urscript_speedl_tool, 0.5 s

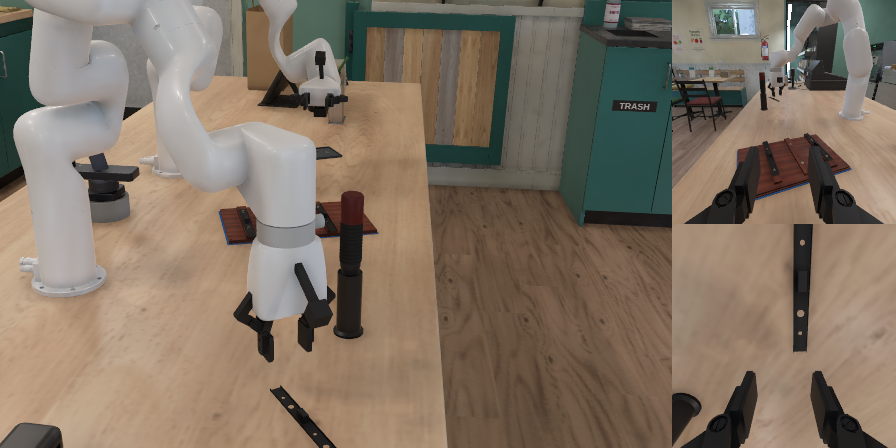R -58 521 891, 0 100 0, -87 0 -49, 50. L -38 384 1760, -8 0 -100, -100 0 8, 45. Camera 593, 1 37 93, 100 -2 0

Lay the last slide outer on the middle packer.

speedl(in_tool([0.099, 0.035, 0.004, 0.01, -0.01, -0.06]), a=5) # right
rq_move(112) # right
speedl(in_tool([0.000, 0.000, 0.000, 0.00, 0.00, 0.00]), a=5) # left
rq_move(127) # left
